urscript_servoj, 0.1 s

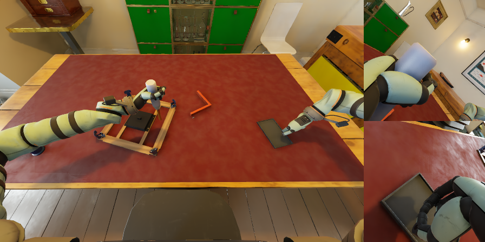R joints 74 84 -98 67 -64 90 22, 431 -490 24, 3 -7 -100, -36 93 -7, 0, tips 15 34 90, 16 45 91, 6 38 53. L joints 51 66 -56 119 40 14 111, 462 46 243, -24 -97 7, -97 23 -5, 0, tips 30 -55 85, 16 -29 61, 5 -28 60. Torso joints 191. Base. Head 0 46. Camera 171 -1 537, 54 0 -84, 0 -100 0
servoj([1.2841, 1.4634, -1.7140, 1.1713, -1.1100, 1.5675, 0.3757]) # right
rq_move(255) # right
set_thumb([0.015, 0.034, 0.090]) # right
set_index([0.016, 0.045, 0.091]) # right
set_middle([0.006, 0.038, 0.053]) # right
servoj([0.8948, 1.1490, -0.9714, 2.0753, 0.7042, 0.2457, 1.9294]) # left
rq_move(255) # left
set_thumb([0.030, -0.055, 0.085]) # left
set_index([0.016, -0.029, 0.061]) # left
set_middle([0.005, -0.028, 0.060]) # left
set_torso([0.191])
set_base([0.000, 0.000, 0.0000])
set_head([-0.0019, 0.8022])

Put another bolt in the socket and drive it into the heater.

servoj([1.3050, 1.5241, -1.6777, 1.2842, -1.0892, 1.5413, 0.3718]) # right
set_thumb([0.015, 0.038, 0.088]) # right
set_index([0.017, 0.041, 0.088]) # right
servoj([0.8950, 1.1495, -0.9693, 2.0796, 0.7068, 0.2369, 1.9293]) # left
set_thumb([0.029, -0.060, 0.082]) # left
set_index([0.018, -0.038, 0.046]) # left
set_middle([0.005, -0.038, 0.047]) # left
set_base([0.000, 0.000, -0.0002])
set_head([-0.0044, 0.8019])
